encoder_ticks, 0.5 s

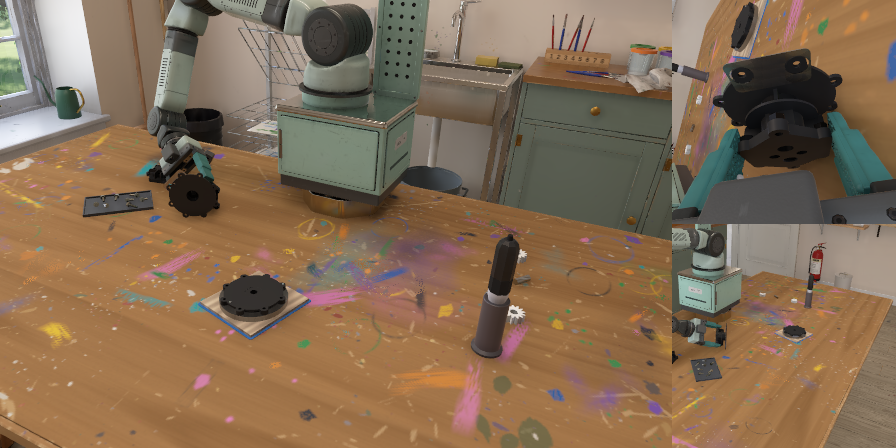R joints 96 74 23 105 23 57 -107, 212 -271 55, 52 75 -40, 34 -62 -71, 73. Camera 1057 463 545, -80 -37 -47, -43 90 3
3140,2895,2305,3240,2315,2699,835,73

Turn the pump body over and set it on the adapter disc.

3131,2843,2316,3286,2328,2672,854,63
